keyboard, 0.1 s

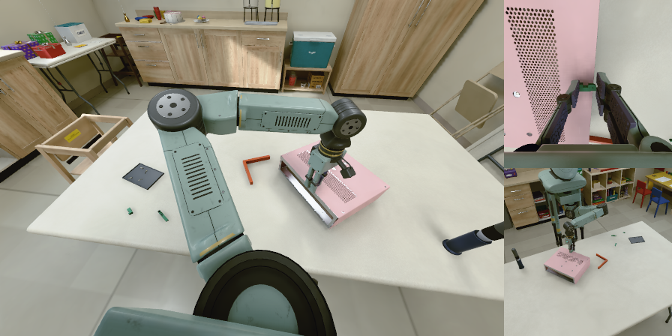R 213 462 337, 0 100 -1, -86 -1 -50, 27. Base. Camera 582, 0 75 66, 100 0 0

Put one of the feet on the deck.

> r3 w1 k3 l2 x6
